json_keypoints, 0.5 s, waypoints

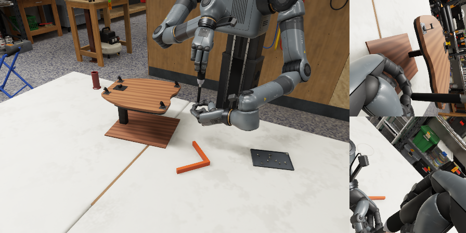R 482 107 1081, 7 -4 -100, 93 36 5, 18, tips 9 27 122, 25 62 124, 6 61 124, -14 43 57. L 475 98 924, -50 -86 8, -70 46 55, 0, tips 17 -42 107, 24 -49 108, 6 -45 63, -14 -43 56. Base. Camera 1202 561 1406, -66 -53 -54, -63 77 2
{"right": {"points": [474.0, 112.1, 1200.2, 464.3, 100.7, 1079.6, 499.4, 114.2, 1081.4], "thumb": [8.7, 27.4, 122.0], "index": [24.9, 62.5, 124.2], "middle": [5.6, 60.6, 123.9], "ring": [-13.6, 43.0, 56.9]}, "left": {"points": [535.1, 201.5, 914.6, 467.6, 102.9, 929.3, 481.6, 93.7, 918.3], "thumb": [17.0, -42.1, 106.9], "index": [24.1, -49.5, 108.5], "middle": [5.6, -45.2, 63.1], "ring": [-13.5, -42.7, 56.2]}, "base": [0.0, 0.0, 0.000]}

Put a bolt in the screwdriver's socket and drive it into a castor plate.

{"right": {"points": [470.7, 108.6, 1199.8, 470.4, 99.6, 1079.6, 487.4, 114.8, 1080.6], "thumb": [18.7, 61.3, 109.2], "index": [22.9, 42.6, 116.2], "middle": [5.6, 44.3, 115.3], "ring": [-13.5, 43.0, 56.9]}, "left": {"points": [534.8, 201.1, 915.1, 467.3, 102.5, 929.6, 481.2, 93.3, 918.6], "thumb": [18.2, -45.6, 105.0], "index": [24.2, -45.7, 106.2], "middle": [5.6, -45.2, 63.9], "ring": [-13.4, -42.7, 56.1]}}
